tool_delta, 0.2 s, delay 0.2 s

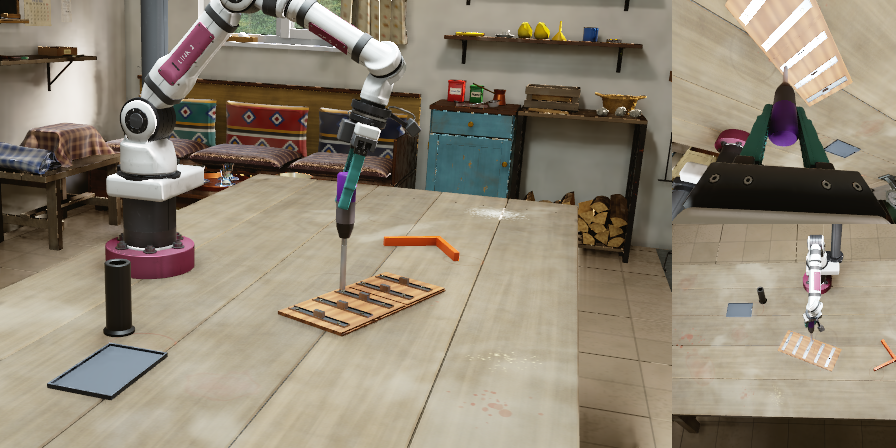R 25 300 1356, -25 97 -3, 12 0 -99, 33. Camera 1242, 1 25 97, 100 -4 0

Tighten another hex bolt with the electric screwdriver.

R502500509500499500490
